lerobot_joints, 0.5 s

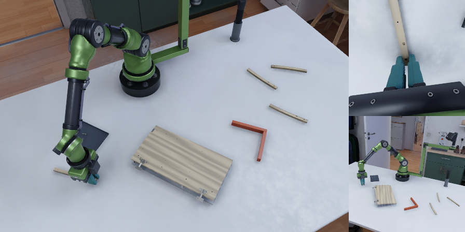R joints 52 42 9 92 -16 54 -106, 345 -316 17, 6 7 -100, -75 66 0, 11. Camera 854 -260 967, -53 26 -81, 45 90 0
{"j1.pos": 51.6, "j2.pos": 41.9, "j3.pos": 9.4, "j4.pos": 92.4, "j5.pos": -15.9, "j6.pos": 54.1, "j7.pos": -106.3, "grip.pos": 12}

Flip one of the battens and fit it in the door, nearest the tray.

{"j1.pos": 48.8, "j2.pos": 38.3, "j3.pos": 7.9, "j4.pos": 93.4, "j5.pos": -14.6, "j6.pos": 56.7, "j7.pos": -98.9, "grip.pos": 0}
